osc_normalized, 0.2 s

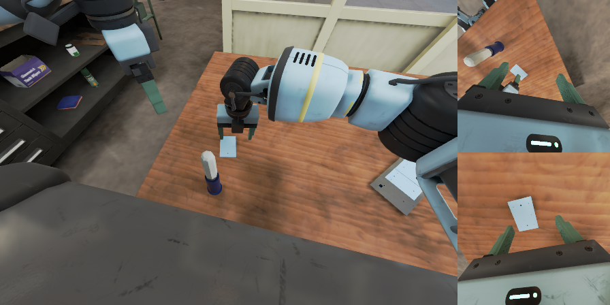R 513 63 836, 7 2 -100, 21 -98 -1, 84. L 435 239 1031, 0 0 -100, 70 71 0, 98. Base. Camera 199 16 1241, 51 12 -85, 22 -97 0

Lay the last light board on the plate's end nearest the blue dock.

[0.000, 0.000, 0.000, 0.000, 0.000, 0.000, -0.52, 0.000, 0.000, 0.000, 0.000, 0.000, 0.000, -0.78, -0.005, 0.062, 0.000]
